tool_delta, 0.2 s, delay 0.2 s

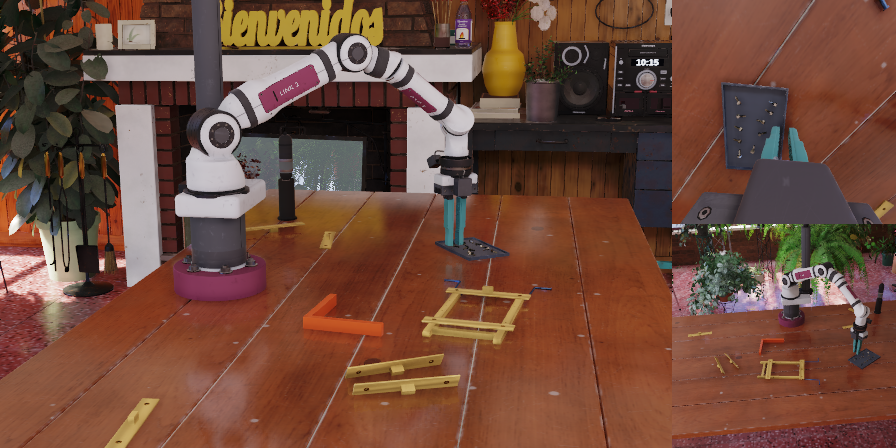R 239 483 1910, -1 100 0, -93 -1 -37, 12. Camera 514, 0 23 97, 100 1 0

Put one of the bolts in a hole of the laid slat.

R500499511
